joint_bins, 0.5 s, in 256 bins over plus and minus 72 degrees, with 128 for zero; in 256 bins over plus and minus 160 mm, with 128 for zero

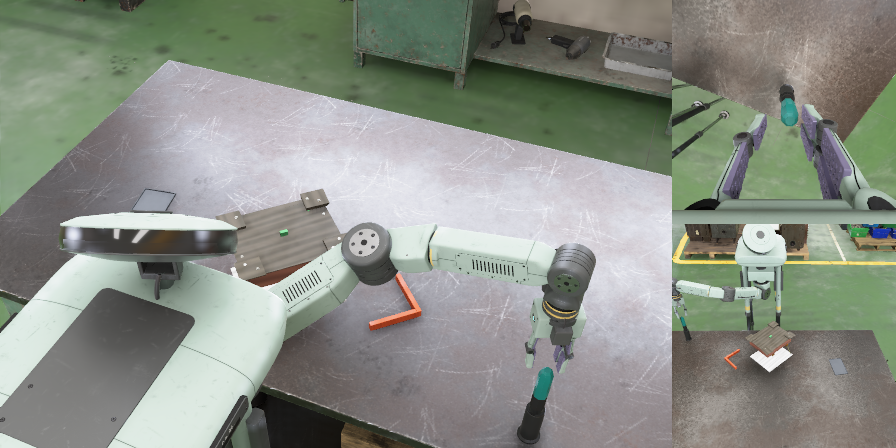R joints 35 113 91 56 70 102 -116, 491 -570 254, 0 0 -100, 39 -92 -1, 44. Torso joints 616. Base. Camera -470 -560 1448, 67 29 -69, 39 -92 -1

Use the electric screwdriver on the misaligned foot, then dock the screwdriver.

131 127 129 125 129 128 130 94 128 128 128 128
